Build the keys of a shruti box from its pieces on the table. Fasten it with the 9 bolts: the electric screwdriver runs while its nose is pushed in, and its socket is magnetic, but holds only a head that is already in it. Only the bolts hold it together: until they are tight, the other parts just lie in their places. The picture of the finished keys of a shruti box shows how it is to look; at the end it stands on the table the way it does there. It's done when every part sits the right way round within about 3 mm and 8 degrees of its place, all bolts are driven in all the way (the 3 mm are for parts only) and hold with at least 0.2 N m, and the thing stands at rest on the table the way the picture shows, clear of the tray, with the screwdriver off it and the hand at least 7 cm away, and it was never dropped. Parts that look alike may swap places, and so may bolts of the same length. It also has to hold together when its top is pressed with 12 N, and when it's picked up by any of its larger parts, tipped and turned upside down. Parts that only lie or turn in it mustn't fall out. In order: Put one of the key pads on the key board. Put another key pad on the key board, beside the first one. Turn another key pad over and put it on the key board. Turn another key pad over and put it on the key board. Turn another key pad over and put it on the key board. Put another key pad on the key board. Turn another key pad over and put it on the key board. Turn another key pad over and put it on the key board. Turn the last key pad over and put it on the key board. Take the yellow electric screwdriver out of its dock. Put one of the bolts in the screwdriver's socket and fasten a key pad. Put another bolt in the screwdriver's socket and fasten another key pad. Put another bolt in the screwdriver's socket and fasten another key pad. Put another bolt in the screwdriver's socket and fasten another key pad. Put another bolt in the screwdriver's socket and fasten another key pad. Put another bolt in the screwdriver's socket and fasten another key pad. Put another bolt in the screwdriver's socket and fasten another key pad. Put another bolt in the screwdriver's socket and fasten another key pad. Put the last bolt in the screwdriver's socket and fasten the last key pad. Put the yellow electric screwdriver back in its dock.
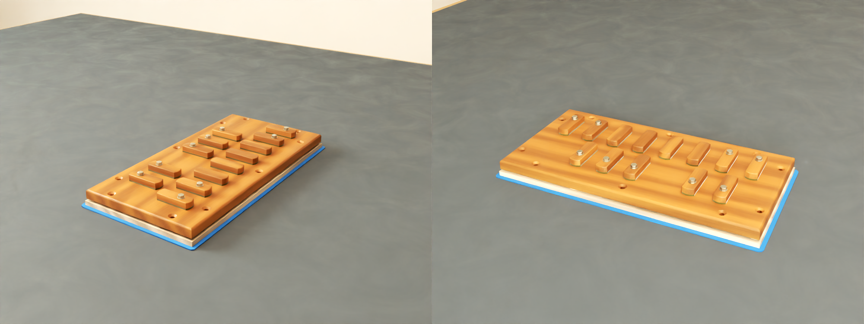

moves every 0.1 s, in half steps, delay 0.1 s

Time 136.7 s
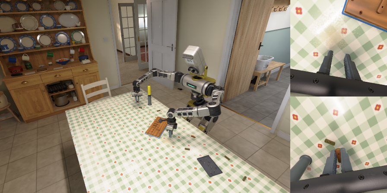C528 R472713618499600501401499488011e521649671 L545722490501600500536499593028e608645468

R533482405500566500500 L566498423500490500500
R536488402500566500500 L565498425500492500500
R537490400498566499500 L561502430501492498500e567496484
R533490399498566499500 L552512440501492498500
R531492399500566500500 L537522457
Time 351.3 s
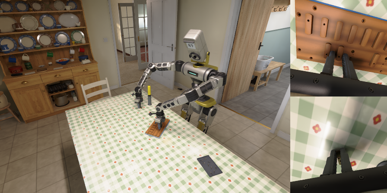C528 R476732622500600500545500589011e515629658 L524729525501600500548499588019e578634498

R517456476495496496500 L510462501514488508500
R532454455490492493500 L520462502531476515500
R545450438486488490500 L528464504548464522500
R552448427484488489500 L531464507560458523500
R555452422482486491500 L535464508569458522500
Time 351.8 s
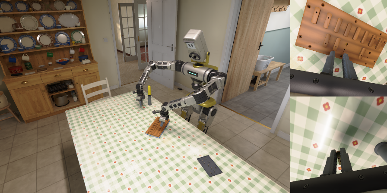C528 R483720611505600492539505592011e516625663 L529719526485596525530480593019e588629484

R556456420480486490500 L536462506572460516500
R559456417480486490500 L539464503573462513500
R559454415480486490500 L539464503576466509500
R561450417480486490500 L540466499579472506500
R562448422477486492500e494488490 L540464497580476502500
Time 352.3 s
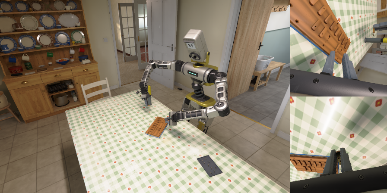C528 R499707589515596476528519594011e516623662 L539709527458559569505426567019e621644467

R563448426477486492500 L540462497581482500500
R564448427477486492500 L537460500581486500500
R565446425475486493500 L525466507566492502500
R566444427475486493500 L509478519546496500500
R568446430473486492500 L496488528525500501500
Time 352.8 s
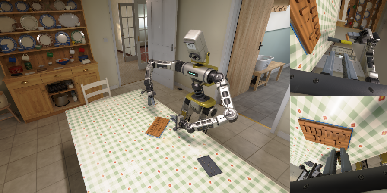C528 R517692569526587459517538591011e514621659 L547699528447506584500400507019e641662473

R571448433473486494500 L489496530510500501500
R575448434473486494500e491496479 L491500518
R575448432471486494500
R575448434468488495500 L500502500
R574446436468488495500
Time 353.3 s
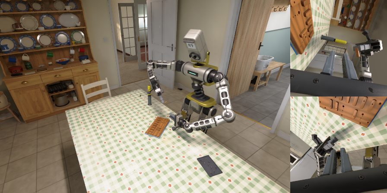C528 R536678551537573442508559580011e512620653 L546698533446500584500400500019e640666476

R575440440466486496500
R577440443462486495500
R580444446457488496500e493512467
R583450451453488497500 Le499500496
R568468467454488500500e496534476
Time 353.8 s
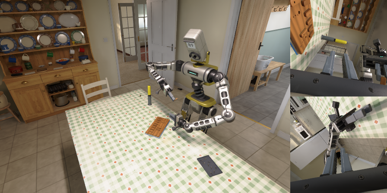C528 R558663535547548426502583555011e510623644 L545698533447500584500400500019e639666476

R544490483459492499500
R530500490459494499500e516588511
R527506493461494499500
R506520500468496501500
R484536506477498502500e557612539
